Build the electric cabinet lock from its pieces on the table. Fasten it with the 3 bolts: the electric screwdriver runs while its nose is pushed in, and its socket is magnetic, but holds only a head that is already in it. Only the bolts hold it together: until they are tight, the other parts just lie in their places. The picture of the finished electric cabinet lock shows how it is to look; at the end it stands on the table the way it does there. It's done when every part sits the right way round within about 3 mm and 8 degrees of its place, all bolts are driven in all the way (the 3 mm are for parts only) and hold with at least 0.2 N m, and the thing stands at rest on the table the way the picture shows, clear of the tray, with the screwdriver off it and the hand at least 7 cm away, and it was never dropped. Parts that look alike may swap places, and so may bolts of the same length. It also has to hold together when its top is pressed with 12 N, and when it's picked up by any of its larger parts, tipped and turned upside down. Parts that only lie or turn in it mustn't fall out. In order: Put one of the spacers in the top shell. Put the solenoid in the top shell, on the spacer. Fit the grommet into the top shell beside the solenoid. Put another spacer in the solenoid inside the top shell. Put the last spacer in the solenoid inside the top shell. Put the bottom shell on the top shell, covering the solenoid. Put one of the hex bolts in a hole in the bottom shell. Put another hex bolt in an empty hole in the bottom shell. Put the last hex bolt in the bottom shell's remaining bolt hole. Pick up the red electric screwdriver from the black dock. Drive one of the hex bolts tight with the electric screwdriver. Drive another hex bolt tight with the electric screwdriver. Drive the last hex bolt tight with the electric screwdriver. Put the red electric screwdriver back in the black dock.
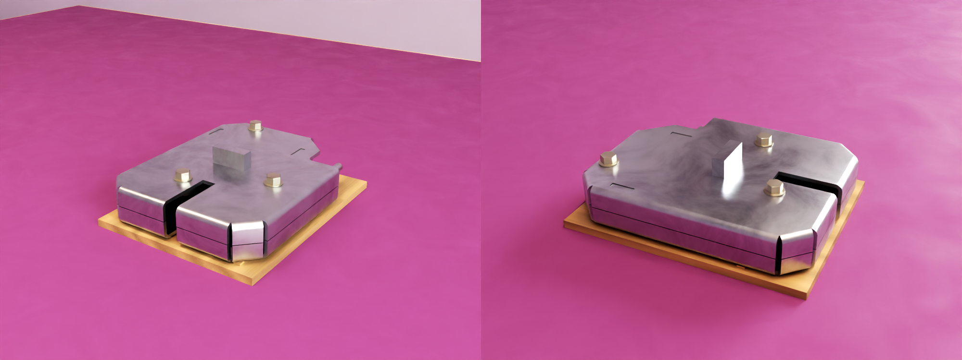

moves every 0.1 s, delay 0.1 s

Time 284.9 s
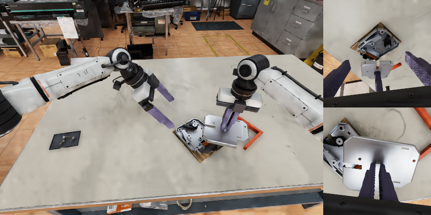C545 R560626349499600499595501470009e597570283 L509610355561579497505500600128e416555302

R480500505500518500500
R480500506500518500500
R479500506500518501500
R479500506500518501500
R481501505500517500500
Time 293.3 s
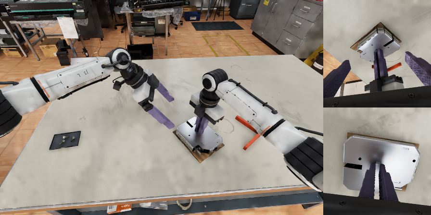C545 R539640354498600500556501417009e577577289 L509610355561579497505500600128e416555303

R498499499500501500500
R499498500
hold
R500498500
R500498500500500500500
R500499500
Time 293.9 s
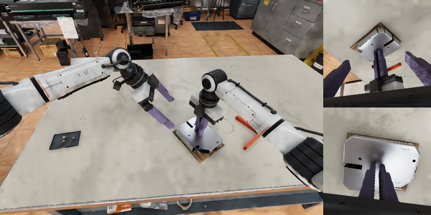C545 R539640354498600500555501417009e577577289 L509610355561579497505500600128e416555302

hold
R500500500
hold
hold
hold
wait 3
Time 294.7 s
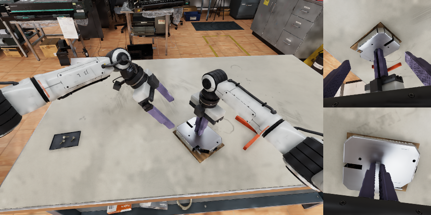C545 R539640354498600500555501417009e576577289 L509610355561579497505500600128e416555303

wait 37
R500499500
R500500500500500500515
R500500500500500500511
hold
hold
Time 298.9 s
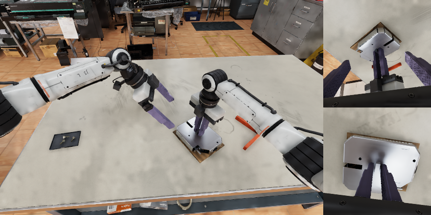C545 R539640354498600500555501417024e577577289 L509610355561579497505500600128e416555303

hold
hold
hold
R500498500
R500495500
R500489500
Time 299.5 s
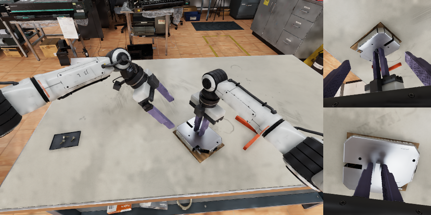C545 R539639354498600500555501417020e577577289 L509610355561579497505500600128e416555303

R500485500
R499482500e503491504
R499482500
R500485500
R500490500
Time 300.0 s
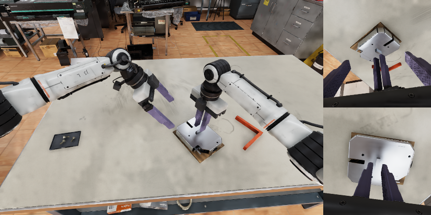C545 R539630354498600500555501417020e578574291 L509610355561579497505500600128e416555303

R500495500
hold
hold
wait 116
R500505500 L500505500
R500514500e501513500 L500513500e499514499
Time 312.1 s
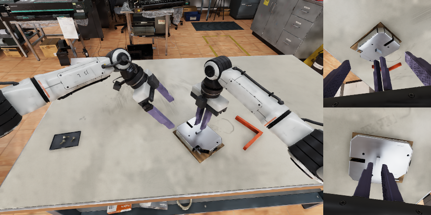C545 R539629354498600500555501417020e578573291 L509610355561579497505500600128e416555303

R500521500e501522501 L500521500e499523500
R500523500e501525501 L500523500e499525500
R500519500e501522501 L500519501e499521501
R500514500e501516501 L500514500
hold
